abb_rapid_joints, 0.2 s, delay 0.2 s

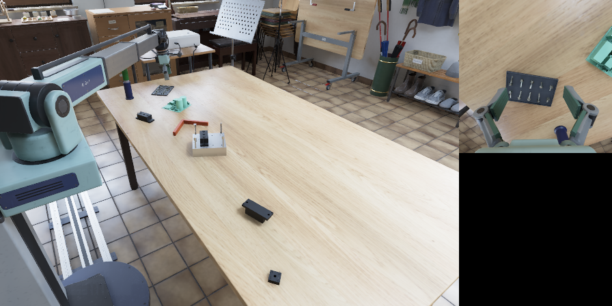R joints -50 88 280 262 -6 -86 79, 720 752 853, 10 -6 -99, -49 -87 0, 96. Torso joints 630. Base. Camera 94 -851 1428, 46 70 -55, 84 -55 1
MoveAbsJ [-49.7,87.7,280.0,262.1,-6.4,-86.3,79.3], vmax, fine, tool0;
g_MoveTo 95.7;
Set_torso [630.0];
Set_base [0.0,0.0,0.0];

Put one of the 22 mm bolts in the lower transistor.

MoveAbsJ [-48.9,86.7,286.3,268.6,-0.5,-87.0,90.1], vmax, fine, tool0;
